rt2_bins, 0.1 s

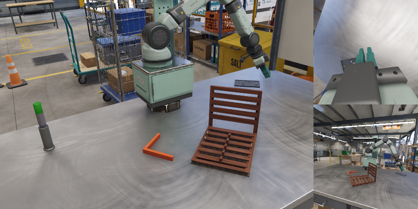R 210 532 119, 26 43 -86, 67 -73 -16, 11. Camera 1164 -625 656, -80 40 -44, 47 88 -6

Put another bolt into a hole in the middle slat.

0 114 135 120 124 125 141 225
